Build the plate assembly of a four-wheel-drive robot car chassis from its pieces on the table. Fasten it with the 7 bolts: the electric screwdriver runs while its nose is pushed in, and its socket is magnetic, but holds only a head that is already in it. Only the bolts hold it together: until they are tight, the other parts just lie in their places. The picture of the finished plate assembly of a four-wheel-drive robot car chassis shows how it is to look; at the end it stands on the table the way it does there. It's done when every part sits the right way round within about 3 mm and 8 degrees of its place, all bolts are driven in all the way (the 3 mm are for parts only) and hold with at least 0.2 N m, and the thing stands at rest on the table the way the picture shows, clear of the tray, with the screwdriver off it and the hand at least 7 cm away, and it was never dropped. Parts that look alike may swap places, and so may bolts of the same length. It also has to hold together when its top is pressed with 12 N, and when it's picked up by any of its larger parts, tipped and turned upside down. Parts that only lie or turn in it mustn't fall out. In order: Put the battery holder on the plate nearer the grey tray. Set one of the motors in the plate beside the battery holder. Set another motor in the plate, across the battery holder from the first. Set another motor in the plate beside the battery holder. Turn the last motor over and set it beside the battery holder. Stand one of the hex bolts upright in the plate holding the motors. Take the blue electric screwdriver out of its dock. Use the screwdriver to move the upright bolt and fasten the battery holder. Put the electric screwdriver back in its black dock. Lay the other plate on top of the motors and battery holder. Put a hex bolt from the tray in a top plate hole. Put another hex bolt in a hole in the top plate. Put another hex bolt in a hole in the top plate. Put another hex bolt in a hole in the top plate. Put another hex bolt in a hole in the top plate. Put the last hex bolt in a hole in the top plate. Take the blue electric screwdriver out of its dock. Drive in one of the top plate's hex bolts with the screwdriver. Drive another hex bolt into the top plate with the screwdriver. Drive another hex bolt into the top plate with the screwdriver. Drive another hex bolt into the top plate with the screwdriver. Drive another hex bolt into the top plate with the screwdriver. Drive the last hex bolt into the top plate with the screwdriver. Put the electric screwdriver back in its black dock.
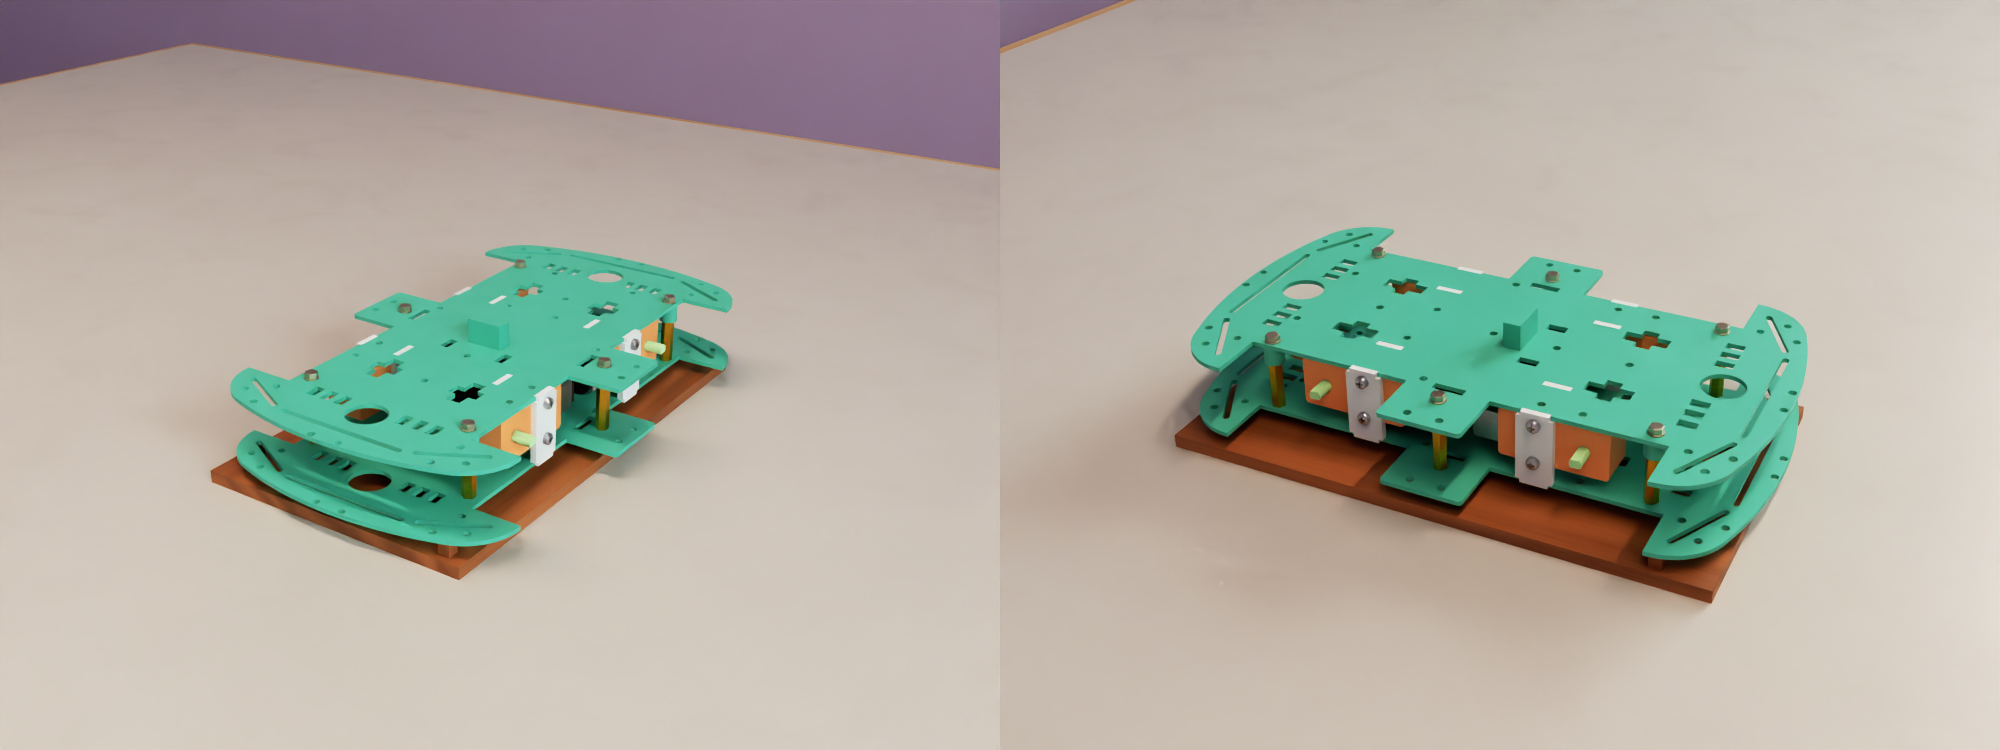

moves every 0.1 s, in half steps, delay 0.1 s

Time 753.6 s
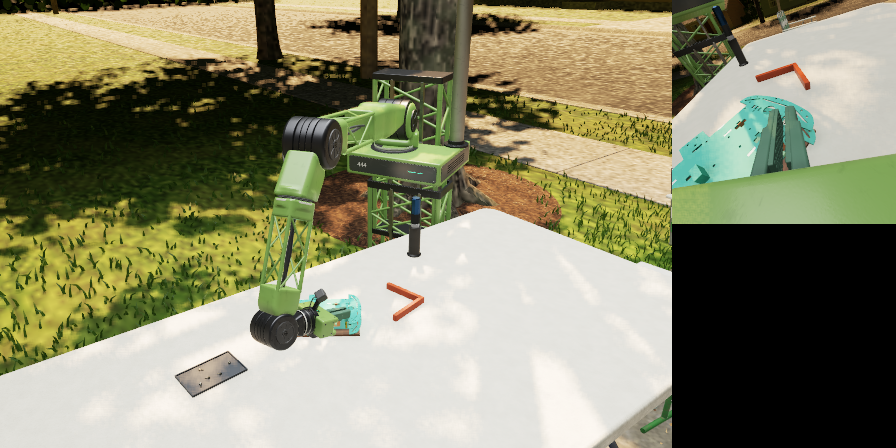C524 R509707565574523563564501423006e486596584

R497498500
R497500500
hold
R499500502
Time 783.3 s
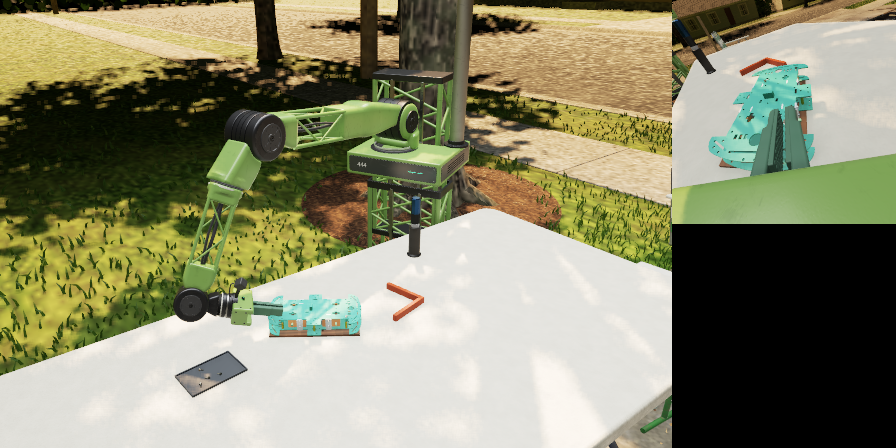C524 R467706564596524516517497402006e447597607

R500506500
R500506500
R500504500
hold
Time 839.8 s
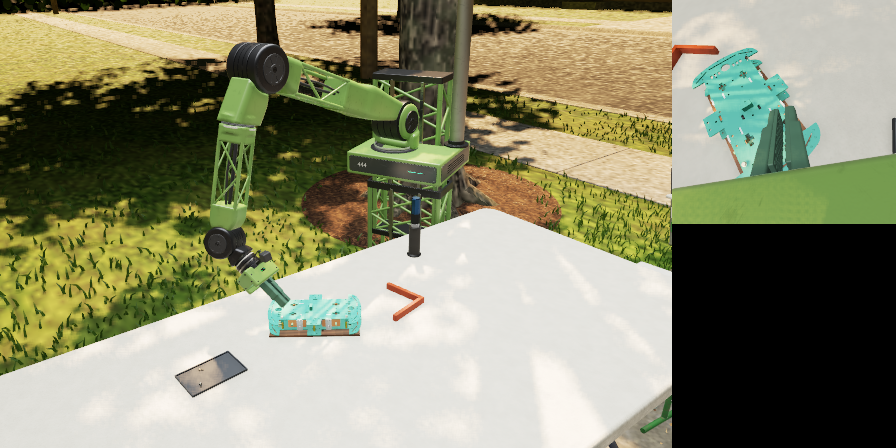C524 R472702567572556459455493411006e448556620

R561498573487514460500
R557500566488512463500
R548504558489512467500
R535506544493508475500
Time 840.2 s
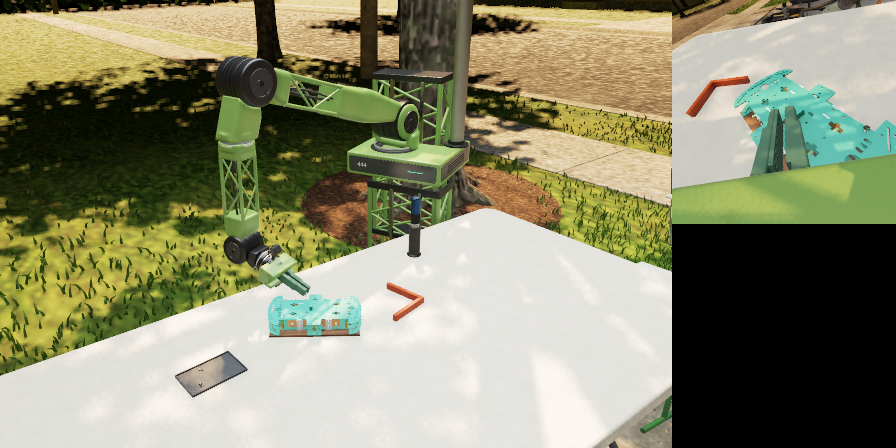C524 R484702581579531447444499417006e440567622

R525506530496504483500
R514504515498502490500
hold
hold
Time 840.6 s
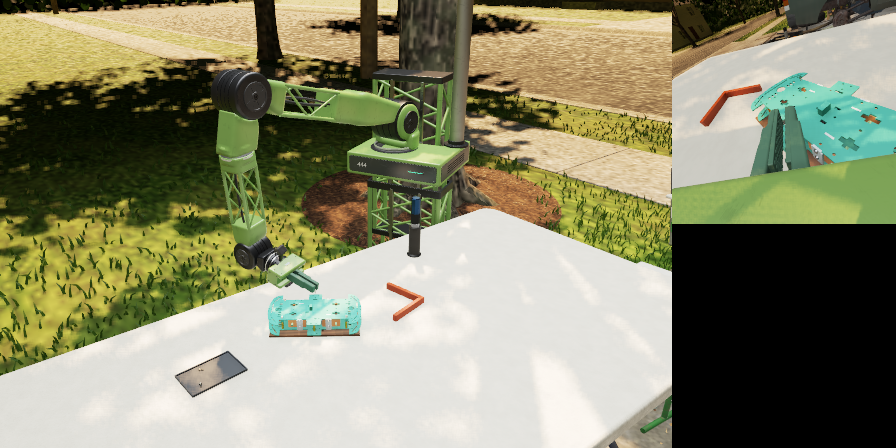C524 R487703585580524445443502418006e438572622

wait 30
R500502500
R500506500
R500512500
R500514500
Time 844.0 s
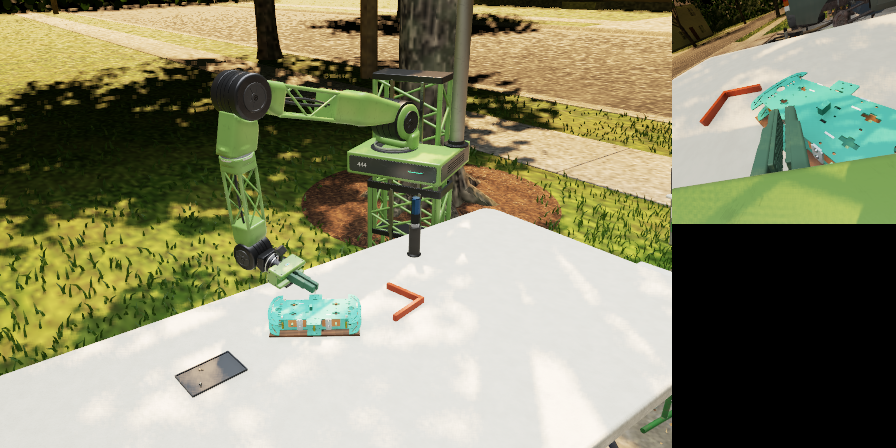C524 R487704585580524445443502418006e438573621

R500514500
R500510500
R500508500
R500506500
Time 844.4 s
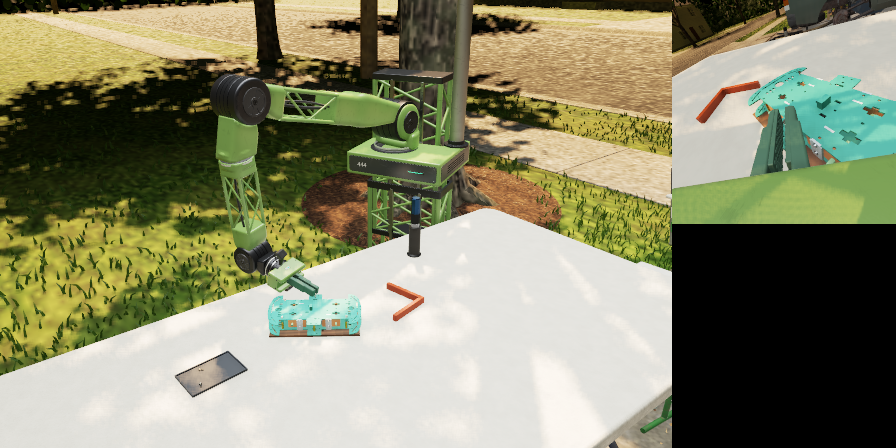C524 R487707585580524445443502418006e437576621

R500504500
R500502500
hold
hold
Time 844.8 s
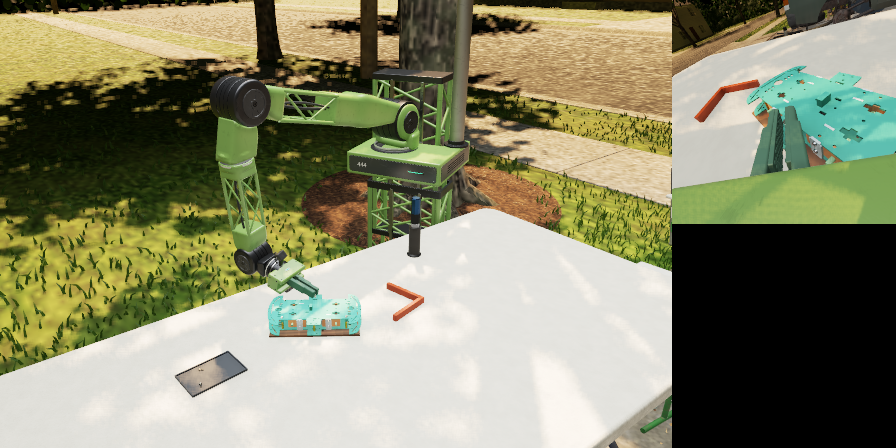C524 R487707585580524445443502418006e437576621

hold
hold
hold
hold
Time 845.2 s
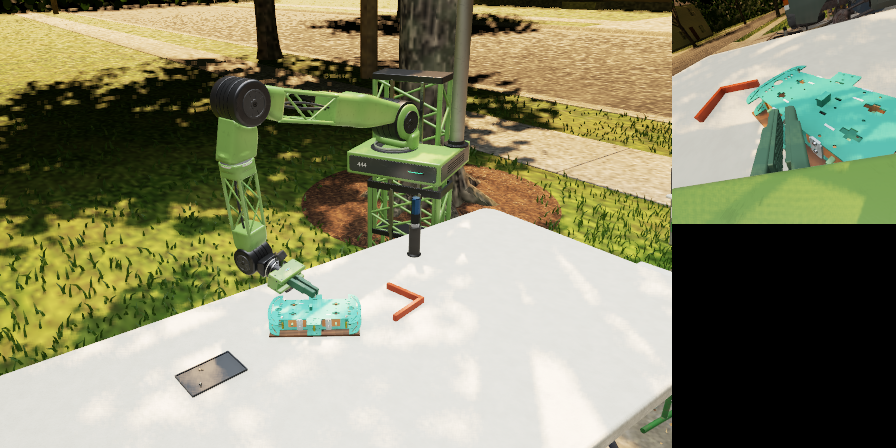C524 R487707585580524445443502418006e437576621

hold
hold
hold
hold
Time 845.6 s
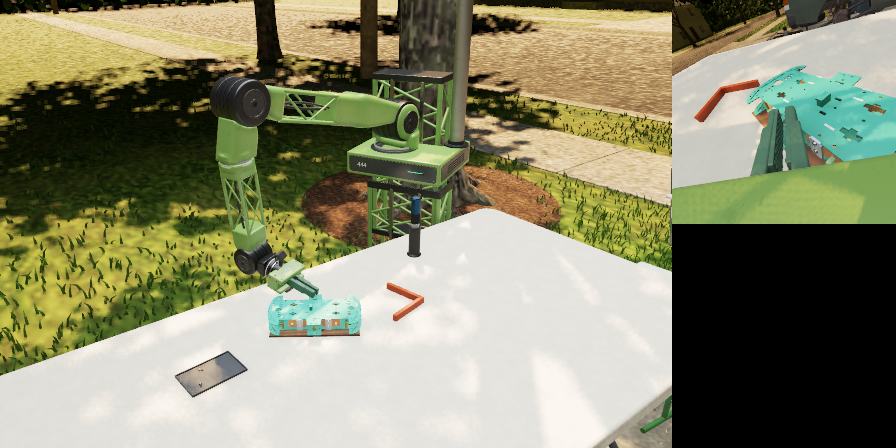C524 R487707585580524445443502418006e437576621

hold
R500502500
hold
R500502500
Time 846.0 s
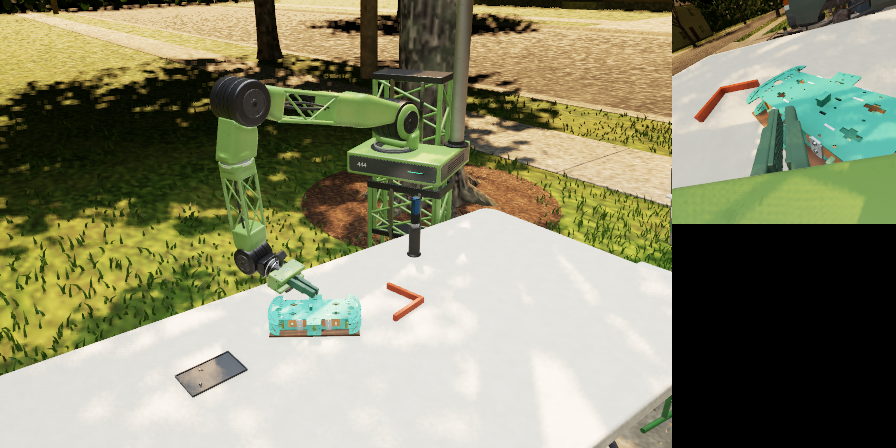C524 R487708585580524445443502418006e437577621

R500502500
R500504500500500500514
R500502500500500500505
hold
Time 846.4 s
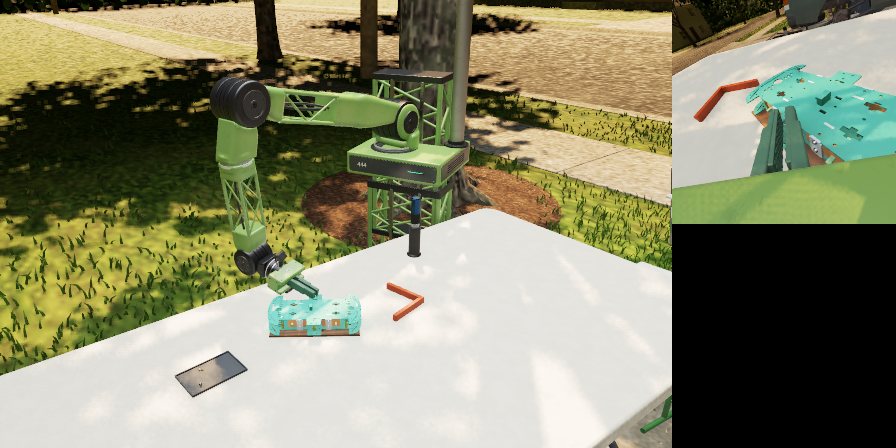C524 R487708585580524445443502418012e437577621

hold
hold
hold
hold
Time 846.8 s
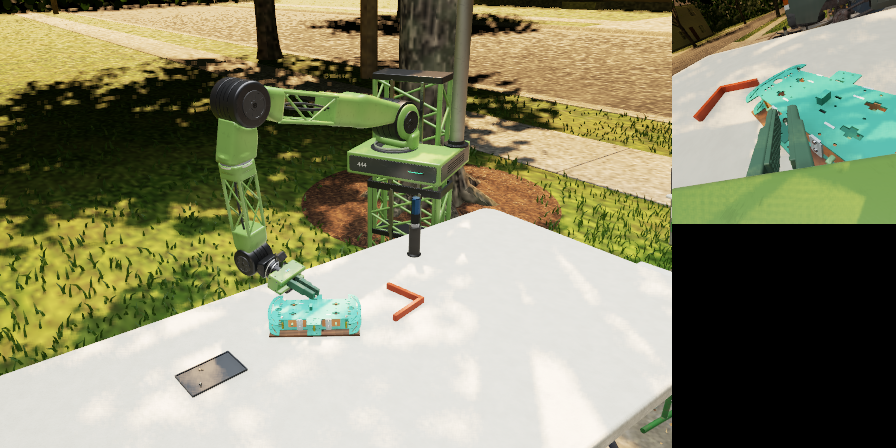C524 R487708585580524445443502418011e437577621

hold
hold
hold
hold
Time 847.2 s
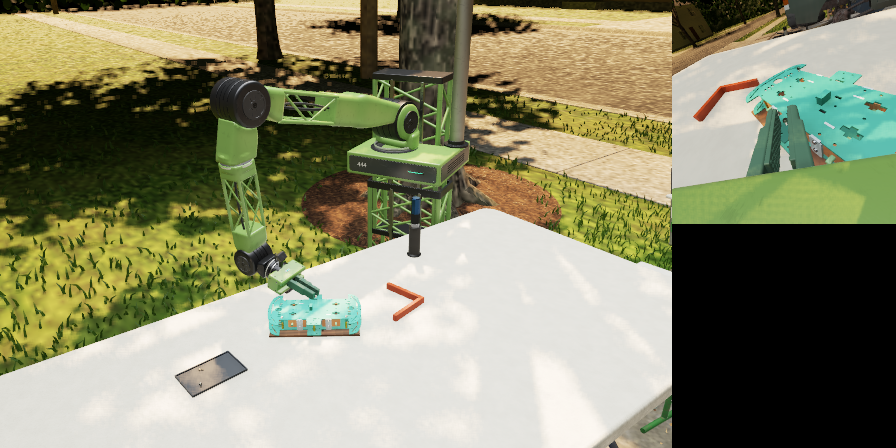C524 R487708585580524445443502418011e437577621

hold
hold
hold
hold
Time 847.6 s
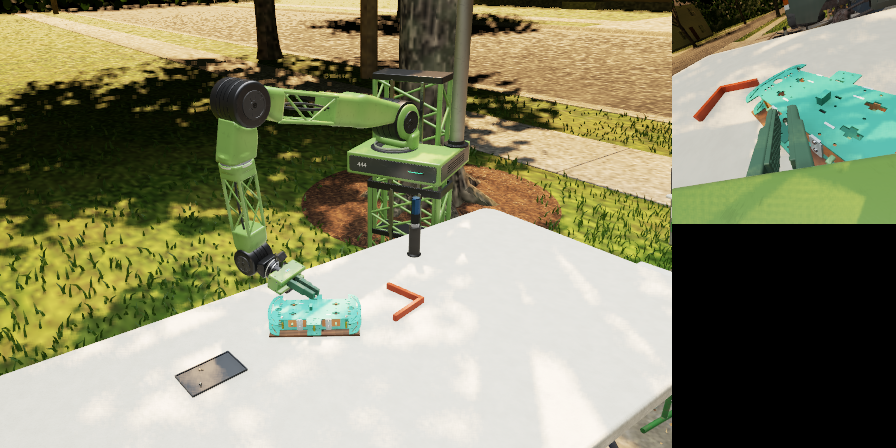C524 R487708585580524445443502418011e437577621

hold
hold
hold
hold
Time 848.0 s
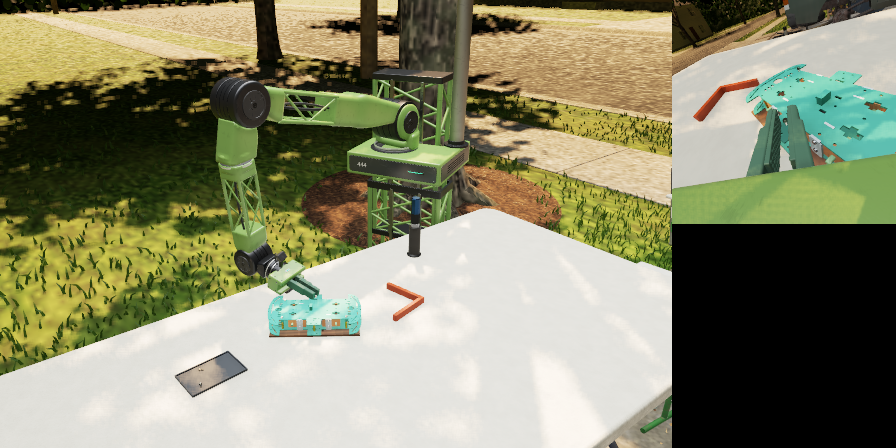C524 R487708585580524445443502418011e437577621

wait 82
R496498502
R492496503
R486490507
R481486510497496503505
R473482506495490506500
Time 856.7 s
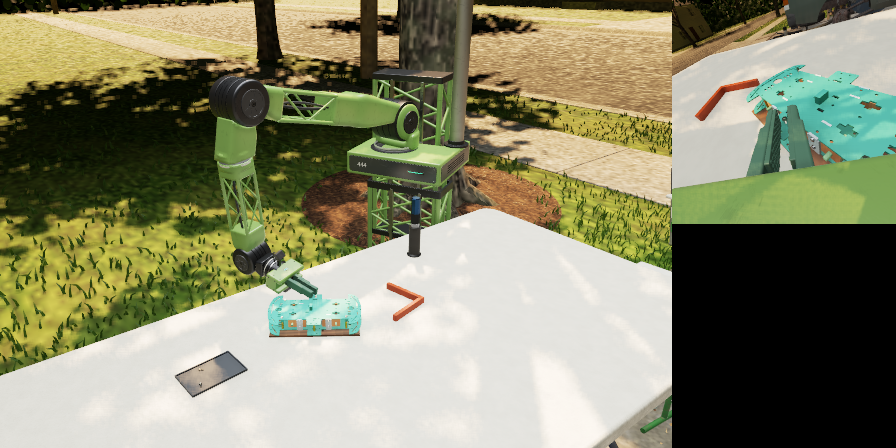C524 R485706586580524445443501418011e435575623

R468482494492484512500
R466482481487474518500
R464484474484468521500
R462488467483464525500
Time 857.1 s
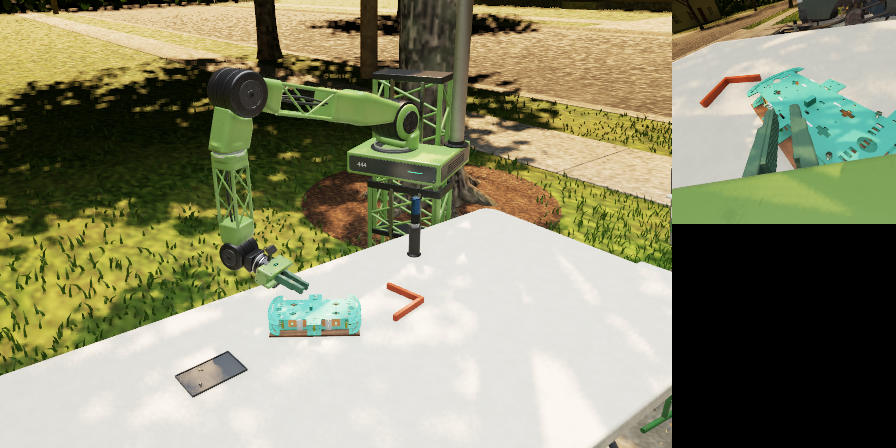C524 R478702584585529456457489410016e436569624

R461492466482462527504
R461494466480462525500
R460498467480462525505
R460500467482460527500
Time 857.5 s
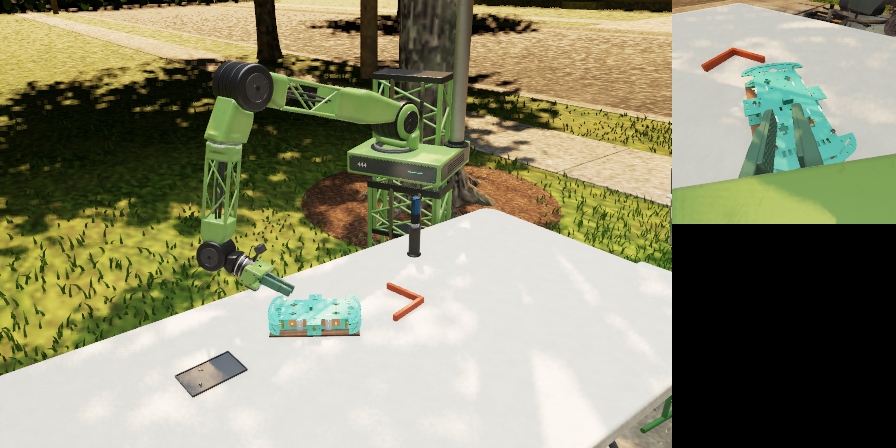C524 R468701577588541476488470405022e441566621

R457500465482462527500
R455502463480462525500
R455504463479462527503
R456508462481462528500
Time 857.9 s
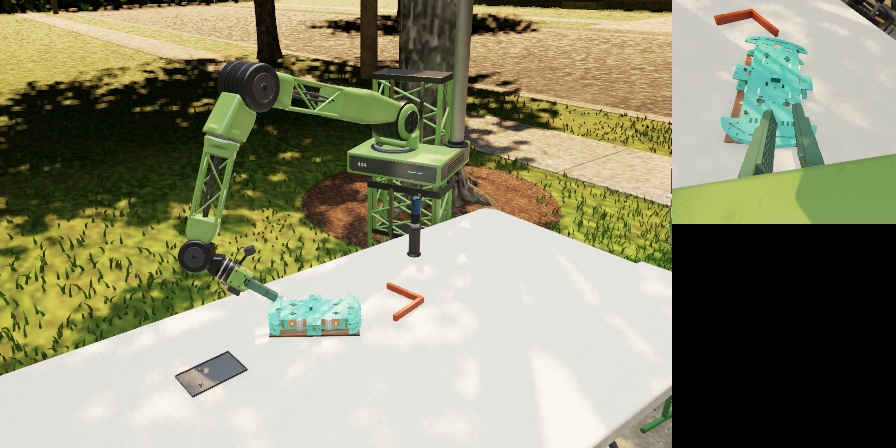C524 R458701569582556495524458412025e446566617

R456512462482462527500
R455518460482462527500
R452522461481462528500
R451524462481462528500
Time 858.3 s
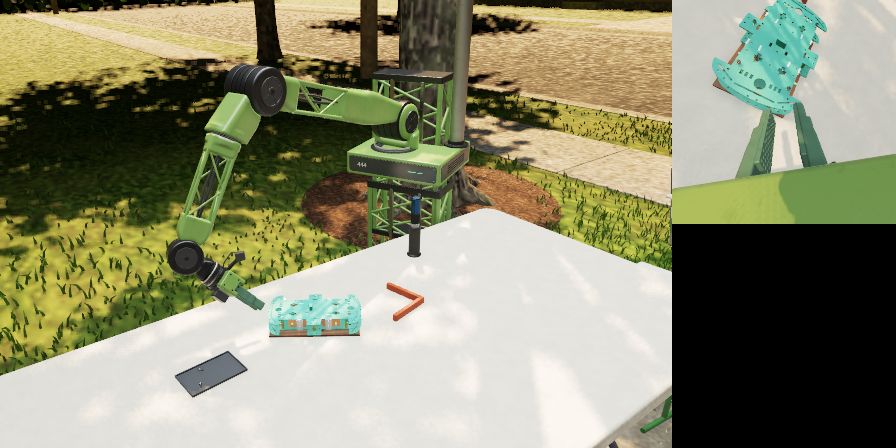C524 R448704560568573508556455431025e451569612

R452526461482462527504
R453524459480460525500
R452524458479460527497
R449522458481462528500
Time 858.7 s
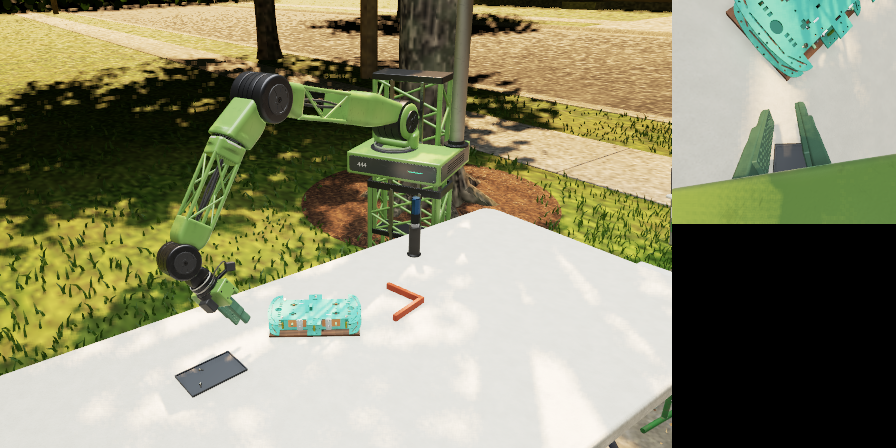C524 R437708551549586514582460459029e454573607

R450524456481462528500
R452522455481462528500
R449522455481462528500
R449524455479462527500
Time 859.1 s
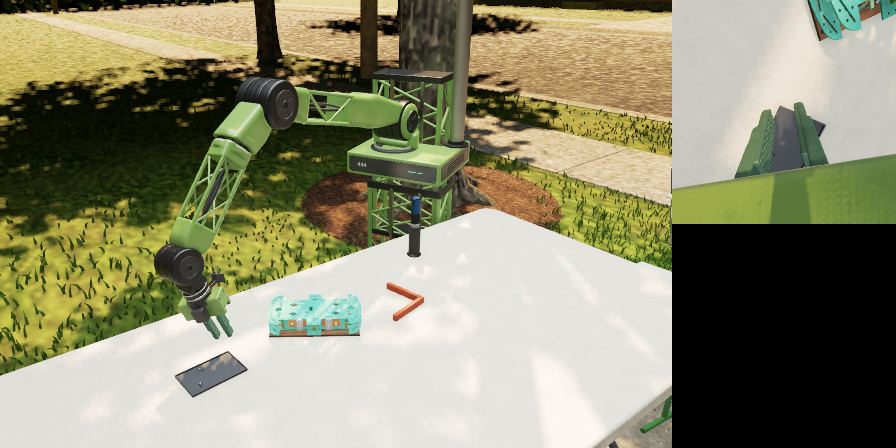C524 R427712542529595513595473486026e457575605

R452522455480464525500
R459518459482468524500
R467516465486472519500
R474510478490480515500
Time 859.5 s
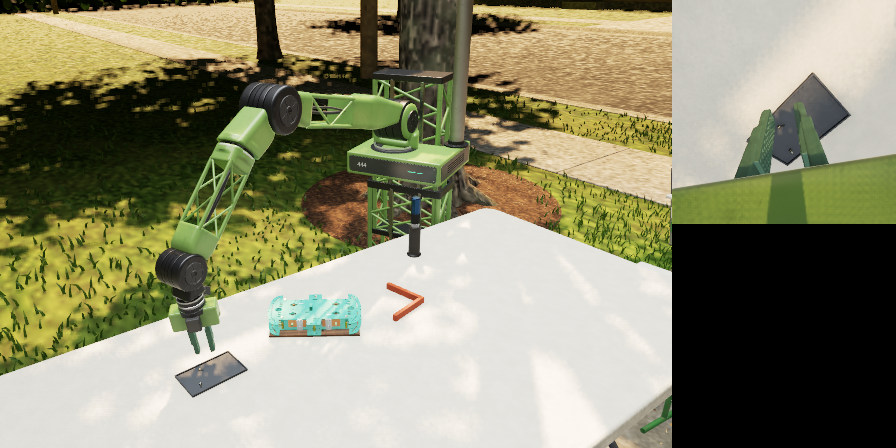C524 R415717532506600503598494519026e460578602

R485508487494490510500
hold
hold
hold
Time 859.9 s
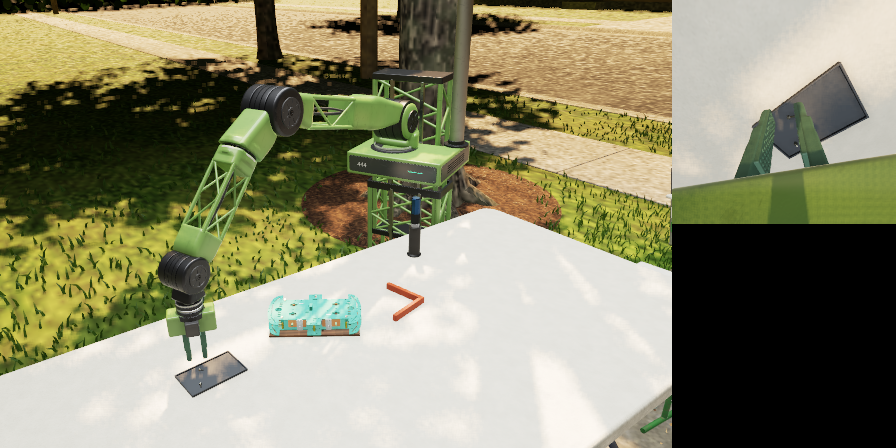C524 R413718529500600500597500526026e460579602

hold
hold
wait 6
B507497506
B520491516
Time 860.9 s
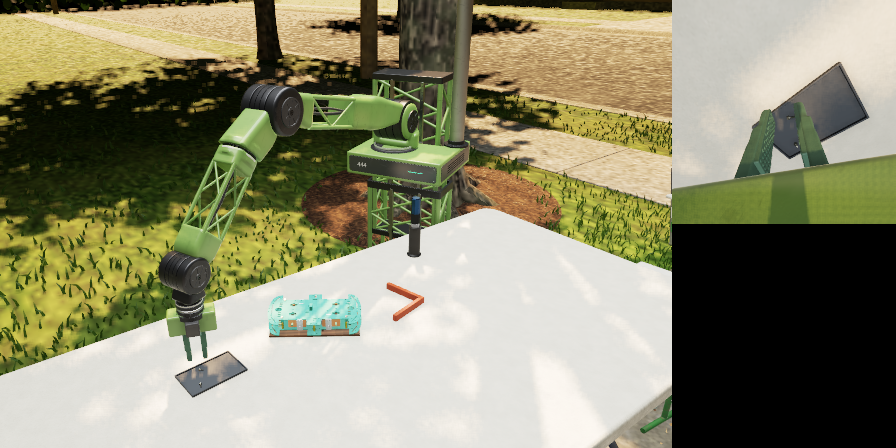C524 R413718529500600500597500526026e460578602

B530486524
B530485524
B519489516
hold
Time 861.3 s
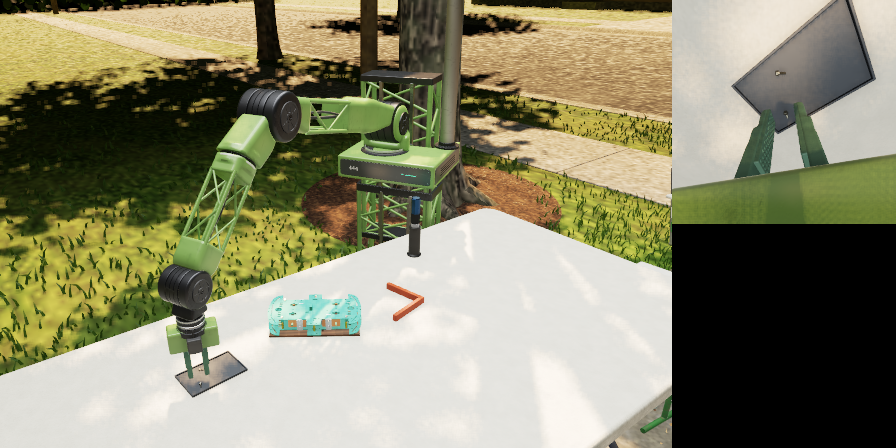C524 R417718511500600500595500532026e460579587

hold
hold
hold
hold
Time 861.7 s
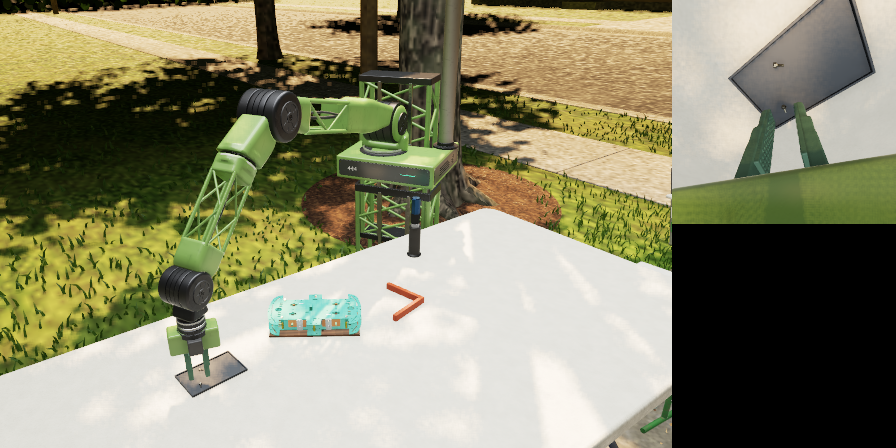C524 R418718512500600500595500532026e460579587

hold
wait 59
R500502500500500500495
R499508502
R498514506500498500490
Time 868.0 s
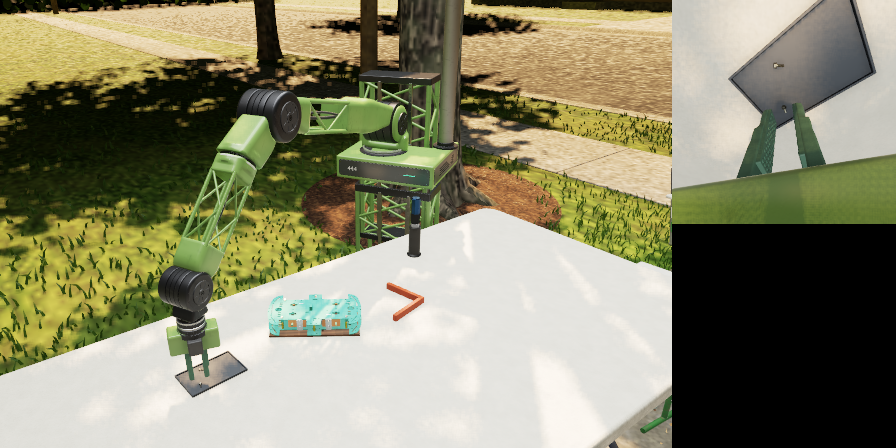C524 R417719512500600500595500532021e460579587

R496520507
R498520506500498500500
R500520503
R500514500
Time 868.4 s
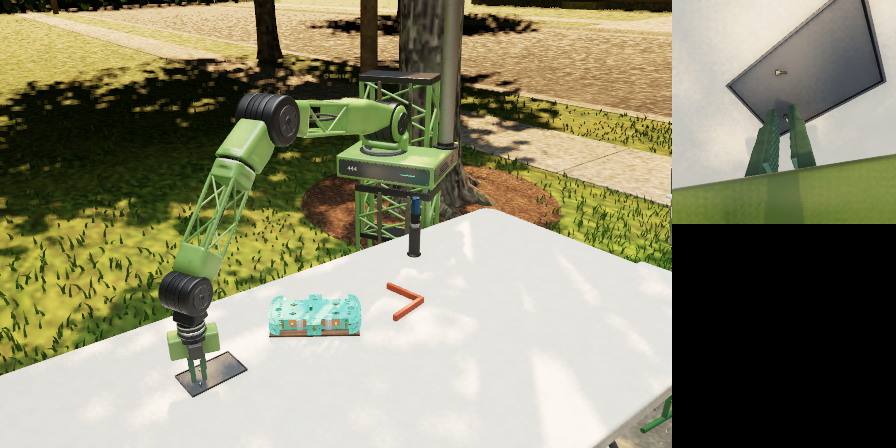C524 R417722513500600500594500534013e459581587

R500510500
R500506500500500500503
R500504500
R500502500500500500494
